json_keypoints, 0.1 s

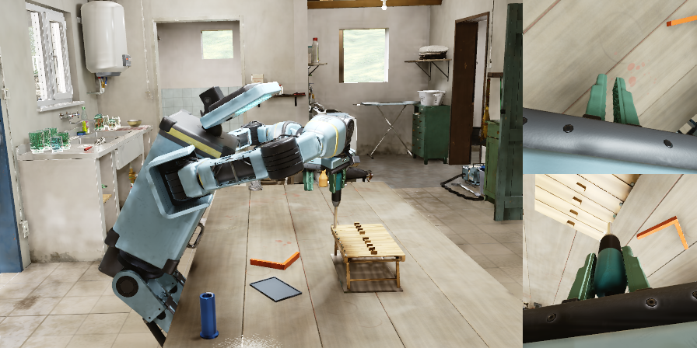R 534 -100 1045, 0 31 -95, -75 -62 -21, 31. L 470 253 959, 0 -34 -94, -77 -60 22, 10. Base. Camera 319 -1681 1416, -2 98 -20, 100 1 -3
{"right": {"points": [534.0, -138.1, 1158.7, 553.4, -84.5, 1050.0, 514.9, -116.4, 1039.4]}, "left": {"points": [469.9, 294.0, 1071.7, 458.3, 244.1, 962.2, 481.4, 262.4, 955.6]}, "base": [0.0, 0.0, 0.000]}

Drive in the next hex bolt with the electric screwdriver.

{"right": {"points": [532.5, -103.7, 1169.1, 540.1, -75.4, 1052.3, 525.0, -88.3, 1049.9]}, "left": {"points": [469.6, 294.6, 1071.8, 458.1, 244.5, 962.3, 481.1, 262.8, 955.6]}}
